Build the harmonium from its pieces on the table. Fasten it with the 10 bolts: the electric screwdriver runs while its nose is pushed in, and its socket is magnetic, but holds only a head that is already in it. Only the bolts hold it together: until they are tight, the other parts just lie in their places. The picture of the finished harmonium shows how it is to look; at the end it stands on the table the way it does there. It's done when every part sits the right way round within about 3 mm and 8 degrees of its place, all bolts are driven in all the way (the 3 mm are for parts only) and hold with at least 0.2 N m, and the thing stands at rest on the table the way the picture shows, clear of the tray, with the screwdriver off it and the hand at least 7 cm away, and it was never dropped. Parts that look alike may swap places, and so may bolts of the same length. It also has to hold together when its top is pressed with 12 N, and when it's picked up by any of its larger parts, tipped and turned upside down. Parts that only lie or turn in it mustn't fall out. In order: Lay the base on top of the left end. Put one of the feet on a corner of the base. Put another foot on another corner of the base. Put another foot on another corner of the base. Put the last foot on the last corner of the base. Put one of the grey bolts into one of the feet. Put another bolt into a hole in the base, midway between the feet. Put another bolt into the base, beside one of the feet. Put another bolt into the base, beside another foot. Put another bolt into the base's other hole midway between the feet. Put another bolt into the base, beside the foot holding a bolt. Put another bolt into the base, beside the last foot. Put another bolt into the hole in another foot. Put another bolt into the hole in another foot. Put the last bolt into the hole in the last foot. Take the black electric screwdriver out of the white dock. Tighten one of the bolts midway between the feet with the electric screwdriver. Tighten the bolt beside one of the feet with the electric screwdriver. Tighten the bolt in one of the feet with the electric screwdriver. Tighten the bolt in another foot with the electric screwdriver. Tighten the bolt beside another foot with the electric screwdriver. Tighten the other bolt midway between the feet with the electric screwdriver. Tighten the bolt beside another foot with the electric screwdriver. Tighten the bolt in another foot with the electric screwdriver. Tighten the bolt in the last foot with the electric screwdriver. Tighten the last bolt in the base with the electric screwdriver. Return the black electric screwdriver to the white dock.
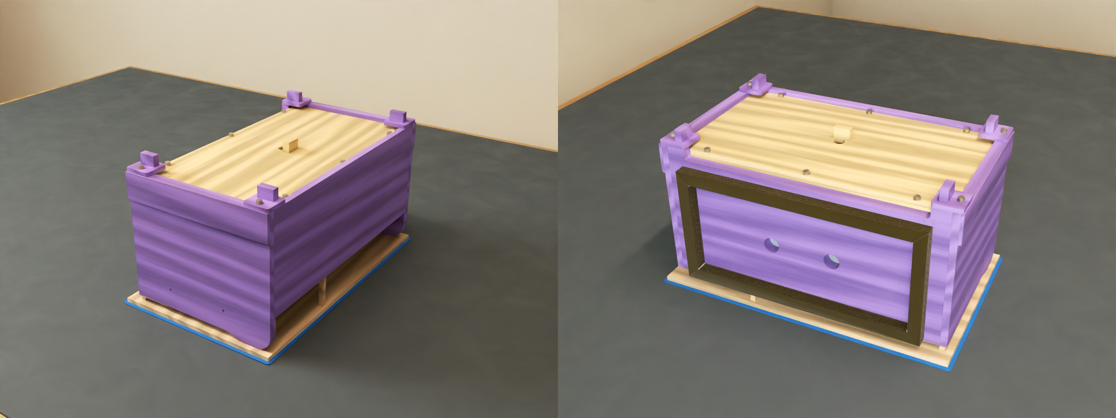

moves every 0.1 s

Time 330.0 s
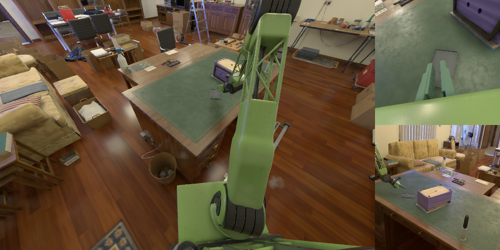C550 R566665491472553580595502532014e574525394 E495550

R505536504506508503500
R502529502504504501500
R500520500
R500515500
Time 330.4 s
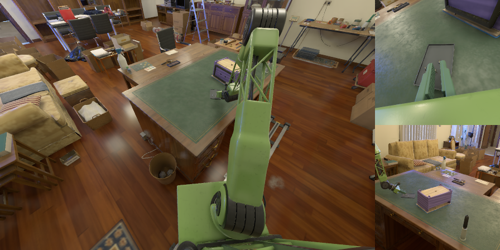C550 R567677492477547585597503525014e575537403 E495550

R500509500
R500507501
R500504500
hold
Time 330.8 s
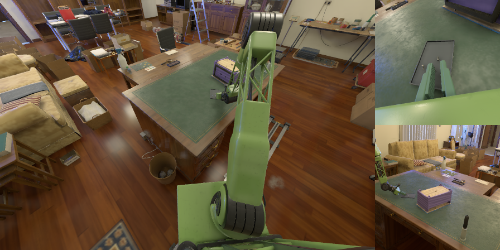C550 R567681492477547585597503525014e576540404 E495550

hold
hold
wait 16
R500500502
R499501508500501500500
